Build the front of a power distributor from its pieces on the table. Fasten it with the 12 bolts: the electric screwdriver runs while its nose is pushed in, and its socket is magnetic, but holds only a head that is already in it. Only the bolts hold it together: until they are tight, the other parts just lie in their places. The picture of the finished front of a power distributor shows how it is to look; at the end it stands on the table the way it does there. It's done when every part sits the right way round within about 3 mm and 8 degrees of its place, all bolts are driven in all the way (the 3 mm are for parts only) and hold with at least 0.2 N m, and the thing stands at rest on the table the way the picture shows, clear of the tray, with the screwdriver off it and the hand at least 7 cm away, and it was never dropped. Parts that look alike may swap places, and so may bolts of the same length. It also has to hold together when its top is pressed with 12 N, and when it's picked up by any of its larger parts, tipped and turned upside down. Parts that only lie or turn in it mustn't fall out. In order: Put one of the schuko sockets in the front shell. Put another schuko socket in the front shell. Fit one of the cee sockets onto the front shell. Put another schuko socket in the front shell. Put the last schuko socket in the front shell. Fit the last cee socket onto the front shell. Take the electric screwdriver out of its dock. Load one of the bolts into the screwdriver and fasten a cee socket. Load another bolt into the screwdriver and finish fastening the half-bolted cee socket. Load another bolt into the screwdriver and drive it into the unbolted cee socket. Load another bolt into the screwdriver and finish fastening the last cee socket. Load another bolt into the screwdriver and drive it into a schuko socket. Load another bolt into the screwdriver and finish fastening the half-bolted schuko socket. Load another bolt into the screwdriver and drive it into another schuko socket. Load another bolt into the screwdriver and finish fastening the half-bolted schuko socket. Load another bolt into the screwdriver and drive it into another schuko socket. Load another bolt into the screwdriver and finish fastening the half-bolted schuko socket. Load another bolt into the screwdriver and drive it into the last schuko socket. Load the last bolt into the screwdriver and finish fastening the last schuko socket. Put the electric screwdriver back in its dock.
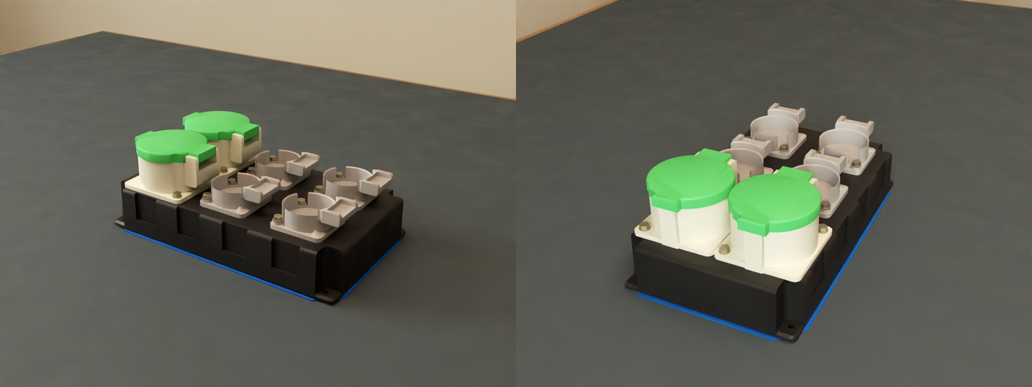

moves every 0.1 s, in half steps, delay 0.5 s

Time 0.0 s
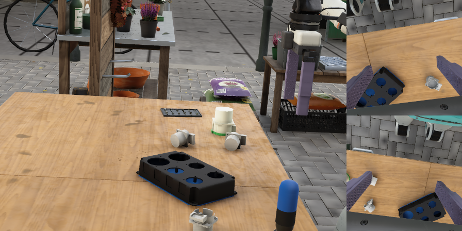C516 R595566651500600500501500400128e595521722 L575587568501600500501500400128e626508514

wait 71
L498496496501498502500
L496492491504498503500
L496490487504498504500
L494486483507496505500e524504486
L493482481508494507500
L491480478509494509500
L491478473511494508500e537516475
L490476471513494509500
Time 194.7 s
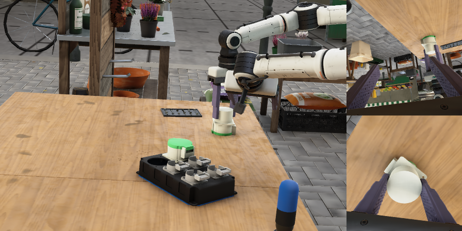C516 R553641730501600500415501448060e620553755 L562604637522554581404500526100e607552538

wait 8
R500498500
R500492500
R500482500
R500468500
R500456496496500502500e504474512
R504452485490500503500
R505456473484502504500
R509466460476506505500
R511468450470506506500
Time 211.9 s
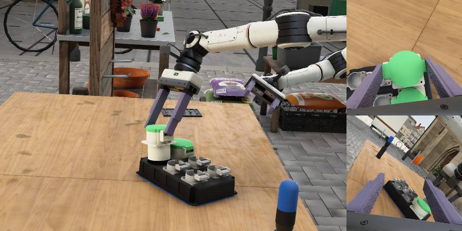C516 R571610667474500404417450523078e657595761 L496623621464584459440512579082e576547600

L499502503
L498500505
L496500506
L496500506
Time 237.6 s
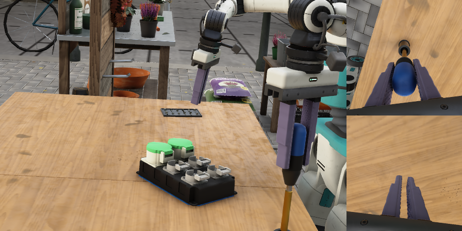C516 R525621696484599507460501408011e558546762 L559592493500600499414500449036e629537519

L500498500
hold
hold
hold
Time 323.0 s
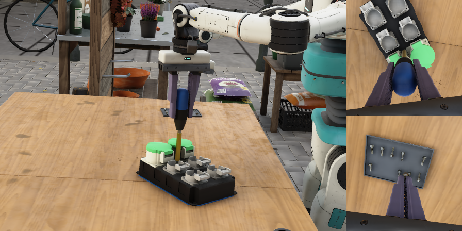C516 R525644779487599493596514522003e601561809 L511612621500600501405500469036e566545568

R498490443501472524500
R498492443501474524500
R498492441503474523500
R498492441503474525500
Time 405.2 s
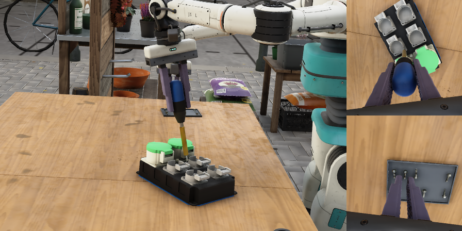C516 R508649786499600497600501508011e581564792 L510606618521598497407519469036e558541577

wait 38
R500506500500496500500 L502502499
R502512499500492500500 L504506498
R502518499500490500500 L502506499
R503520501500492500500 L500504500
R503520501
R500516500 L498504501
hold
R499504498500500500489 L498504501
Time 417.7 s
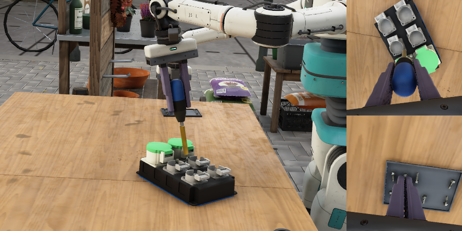C516 R508654786500600497599501514003e580566790 L510605618521598497407519469036e558543577

L498502501
hold
L496500502
L496498500
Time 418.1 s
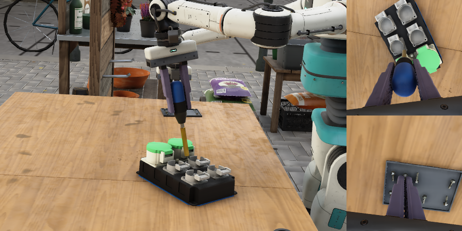C516 R508654786500600497599501514003e580566790 L510607619521598496407519469036e558543578

L498498501499500503500
L500498500500500504500
L511496499501500511500
L525496497503500519500
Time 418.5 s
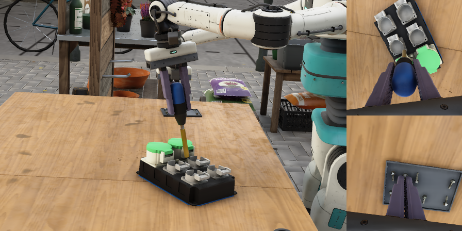C516 R508654786500600497599501514003e580566790 L510608619521598496407519469036e558544578

L533496495505500524500
L534498497504500522500
L521500498503500514500
L509500500
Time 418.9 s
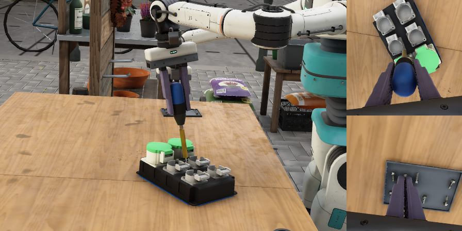C516 R508654786500600497599501514003e580566790 L510608619519598496406517469036e558544577

hold
hold
hold
hold
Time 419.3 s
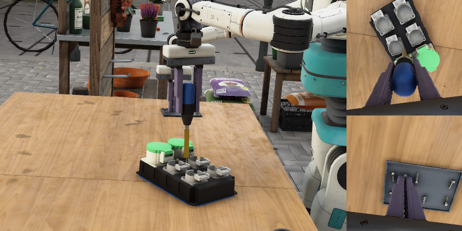C516 R508654786500600497599501514003e580566790 L516607618502600499405502469036e569544566

hold
L500502500
L499510498
L500514496
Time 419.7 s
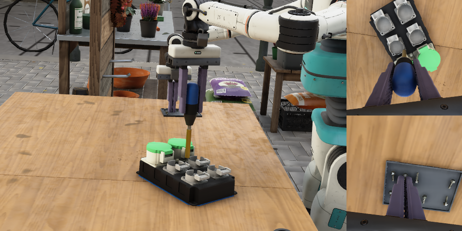C516 R508654786500600497599501514003e580566790 L517607618500600499405500470036e570544565

L502516495
L503512496
L502502499
hold
hold
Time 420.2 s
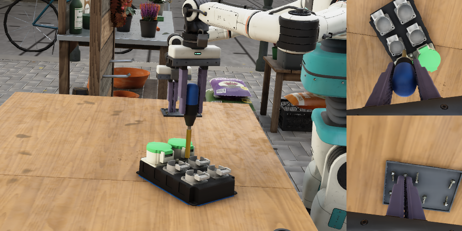C516 R508654786499600496599501514003e580566790 L517608618501600499405500470036e570544565

hold
hold
L502508499
L502510499
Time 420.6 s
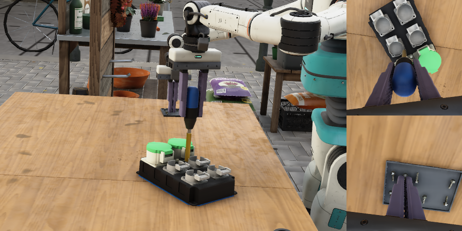C516 R508654786499600496599501514003e580566790 L517609617500600500405500470036e571544564

L502510499
L501510497
L501512497
L501512497
L500512500
L502514499
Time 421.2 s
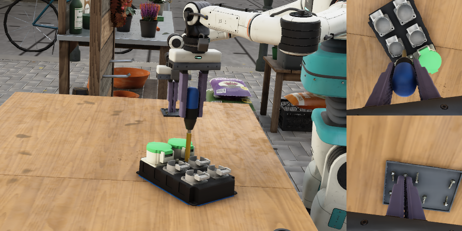C516 R508654786499600496599501514003e580566790 L518610617500600500405500470036e571544564

hold
hold
hold
hold
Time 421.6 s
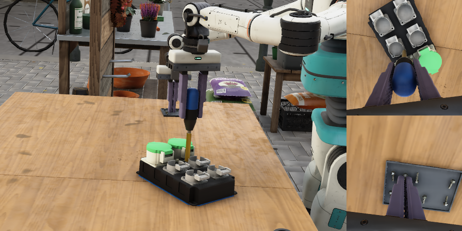C516 R508654786499600496599501514003e580566790 L517610617500600500405500470036e571545564

hold
L501516497
hold
hold
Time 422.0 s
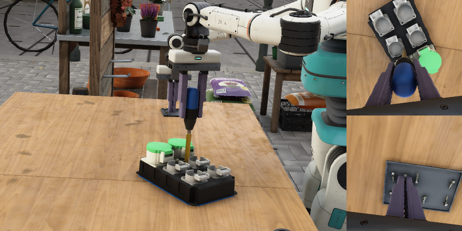C516 R508654786499600496599501514003e580566790 L517611617500600500405500469036e571545564

L502512499
L504514498
L503516496
hold
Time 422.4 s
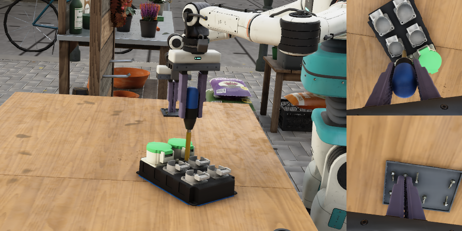C516 R508654786499600496599501514003e580566790 L517610617500600500405500469036e571545564

hold
L501516497
hold
L503514501
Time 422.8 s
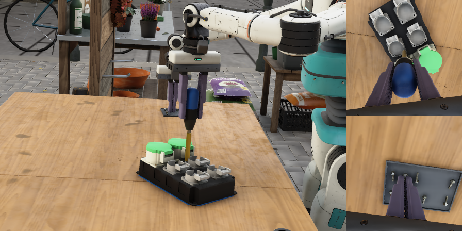C516 R508654786499600496599501514003e580566790 L518610618500600500405500469036e571545564

hold
L502516499
hold
hold
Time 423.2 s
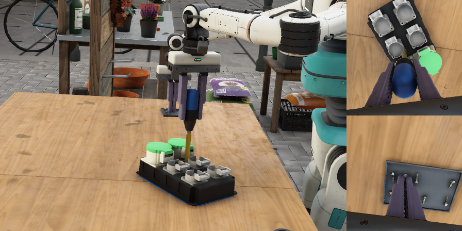C516 R508654786499600497599501514003e580566790 L517611617500600499405499469036e571545564

hold
hold
hold
hold
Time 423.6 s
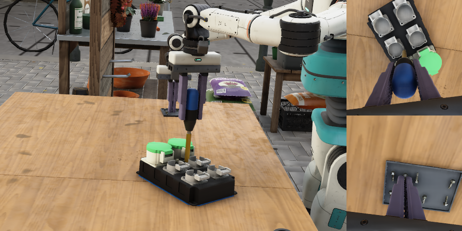C516 R508654786499600496599501514003e580566790 L517612617499600499405499469036e571545564

hold
hold
hold
hold
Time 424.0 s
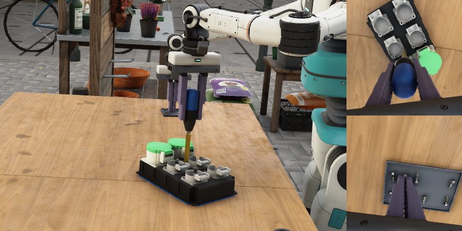C516 R508654786499600496599501514003e580566790 L517612617500600499405500469036e571545564

hold
R500498500
R500490500
R500478496499496503500
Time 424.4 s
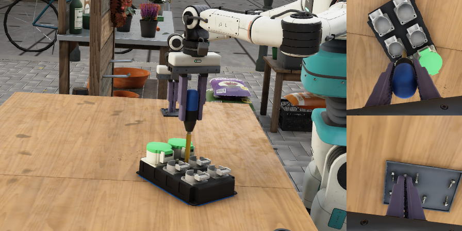C516 R508654786499600497599501514003e580566790 L517612617501600501405501468036e571545564

R501466488498492505500
R504466476497488508500
R503470461495482513500
R506476448494476519500
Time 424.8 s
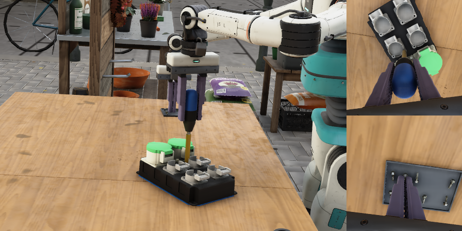C516 R508654786500600497599501514003e580566790 L517612617501600502405502469036e571545564

R507478443493472521500
R508484440493470521500
R508486440495472522500
R509488442498472523500
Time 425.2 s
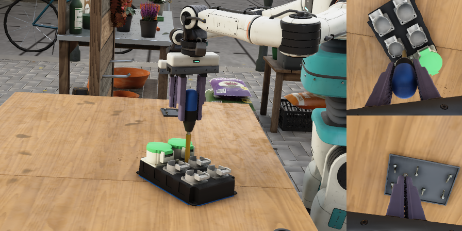C516 R508648783496600496598505520003e584564795 L517612617501600502405502469036e571545564

R507488441498472523500
R508490440498472523500
R507490443499474525500
R509492442502474526500
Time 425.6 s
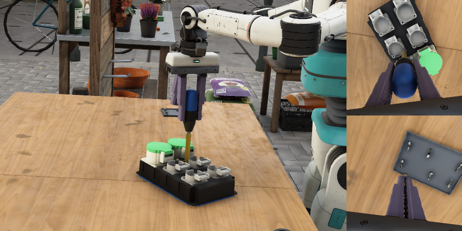C516 R510643771482598490590521538003e592563802 L517612617501600502405502469036e571545564

R508494440504474527500
R508494440504474527500
R507492441504476527500
R507494443504476527500
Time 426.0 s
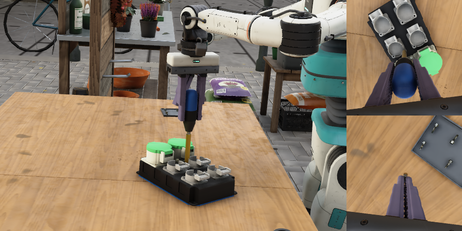C516 R512640758467593483575536556003e598564806 L517612617501600502405502469036e571545564

R509494442507476528500
R509494442507478528500
R508496440507478528500
R508498440510478529500
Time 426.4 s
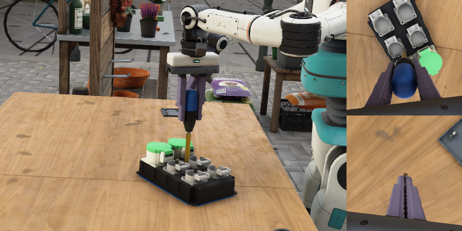C516 R514638745453585478554547570003e602566807 L517612617501600502405502469036e571545564

R509498442512480530500
R509498442512482530500
R509498442511482530500
R511498441512482530500
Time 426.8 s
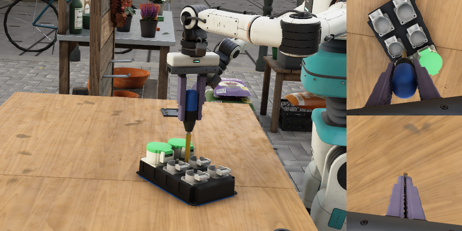C516 R516637732440576473530552580003e604571806 L517612617501600502405502469036e571545564

R512500443513484531500
R510502444515486530500
R510502444515486530500
R509504442515486530500e506538462
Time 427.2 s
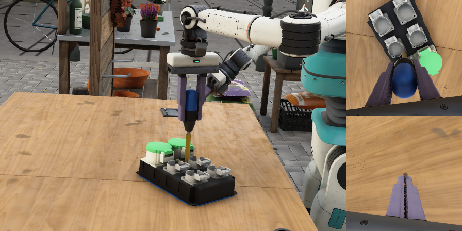C516 R518636719430564469506549587003e605579802 L517612617501600502405502469036e571545564

R510506444516488532500
R510506444516490532500
R512508443518490531500
R508510445517492530500
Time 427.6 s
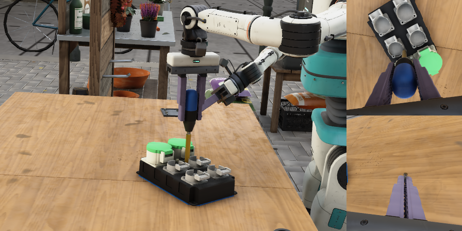C516 R520636706421550465485539591003e607588795 L517612617501600502405502469036e571545564

R505510446516494528500
R495506453512494523500
R481504462508496516500
R476504474504498509500
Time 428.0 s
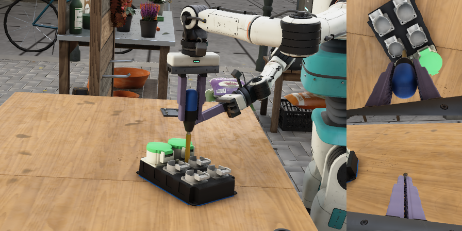C516 R522637694414535463469522593003e609597786 L517612617501600502405502469036e571545564

R478502486
R485500496
R493500499
hold
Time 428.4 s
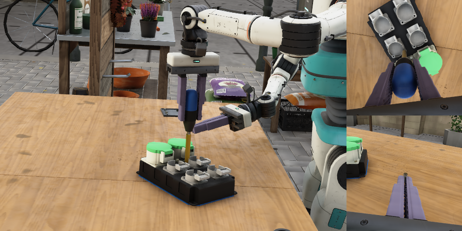C516 R523639682410521462462503592003e610604775 L517612617501600502405502469036e571545564

hold
hold
hold
hold
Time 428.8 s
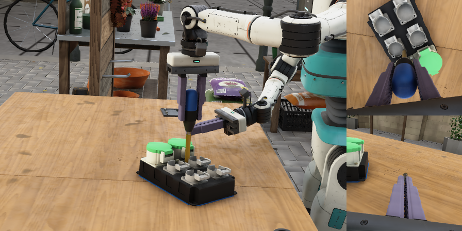C516 R519640678410518461461500592003e607605770 L517612617501600502405502469036e571545564

hold
hold
hold
hold
hold
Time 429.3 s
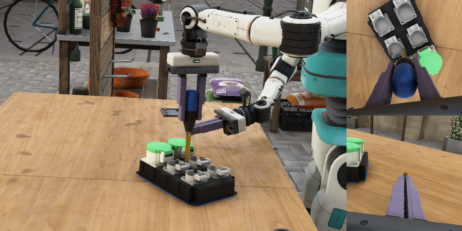C516 R519640678410518461461500592003e607605770 L517612617501600502405502469036e571545564

hold
hold
hold
hold
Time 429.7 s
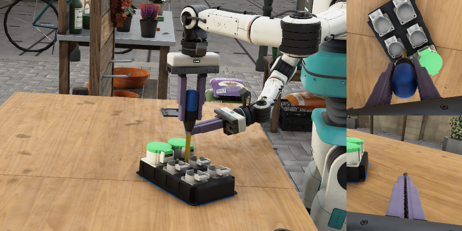C516 R519640678410518461461500592003e607605770 L517612617501600502405502469036e571545564

hold
hold
hold
hold
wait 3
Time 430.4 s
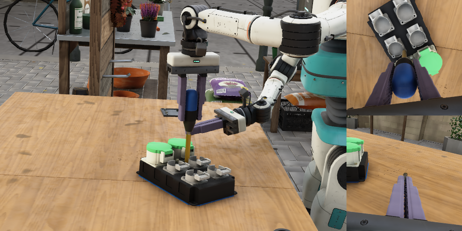C516 R519640678410518461461500592003e607605770 L517612617501600502405502469036e571545564

hold
hold
hold
hold
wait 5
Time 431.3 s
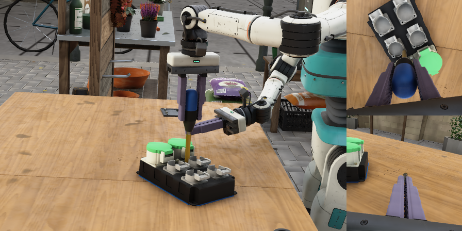C516 R519640678410518461461500592003e607605770 L517612617501600502405502469036e571545564

hold
hold
hold
hold
hold
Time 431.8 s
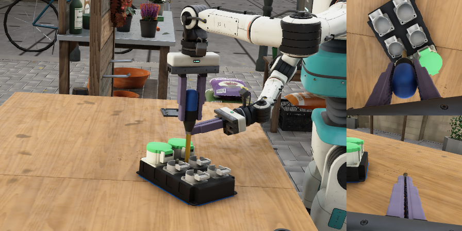C516 R519640678410518461461500592003e607605770 L517612617501600502405502469036e571545564

L504508503
L504502503496500500500
L502492504
L502482504497500499500
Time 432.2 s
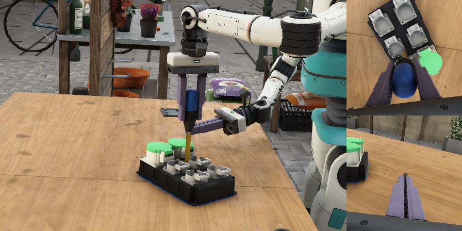C516 R519640678410518461461500592003e607605770 L517612617501600502405502469036e571545564

L502468504
L500444504498500501500
L500422509
L495420522
L497432539
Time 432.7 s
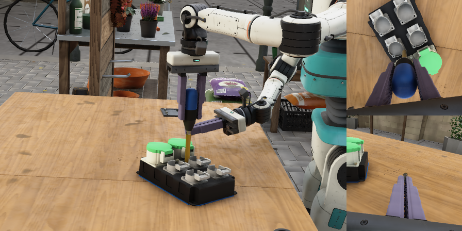C516 R519640678410518461461500592003e607605770 L517611617501600502405502469036e571545564

L498446559
L499460579
L501472591
L501480597499502503500
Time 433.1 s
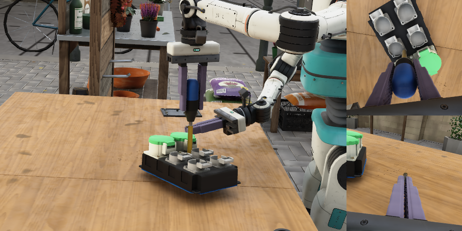C516 R519640678410518462461500592003e607605770 L517603617503600501405503469036e570543565

L501484597
L500490600
L501494597
L501500597e465494573
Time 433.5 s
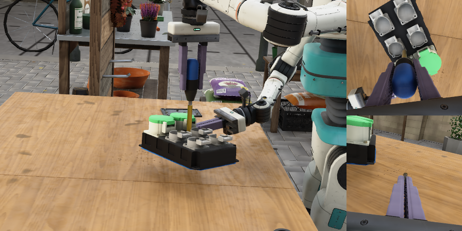C516 R518640678410518462461500592003e607605770 L517593629502600501405503468036e563540571

R501494493500498500500 L503508606505502502500
R502494490 L505514605
L505518600
L505524582
